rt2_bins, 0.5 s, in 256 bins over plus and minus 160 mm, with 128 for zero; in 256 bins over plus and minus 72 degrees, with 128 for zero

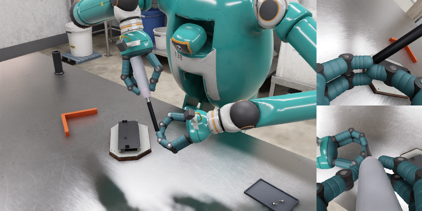R 465 92 245, 12 40 -91, 39 -86 -32, 18, tips 0 -17 143, 12 19 145, -12 16 145. L 478 146 124, 46 -81 -37, -63 -59 50, 0, tips 0 5 129, 12 -4 130, -12 -3 130. Base. Camera 1029 642 608, -66 -59 -47, -66 75 -1

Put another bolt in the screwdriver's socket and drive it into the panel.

0 128 128 128 128 128 128 248 128 128 128 128 128 128 128 128 128 128 129 129 129 130 124 255 128 128 128 128 128 128 128 128 128 128 128 128
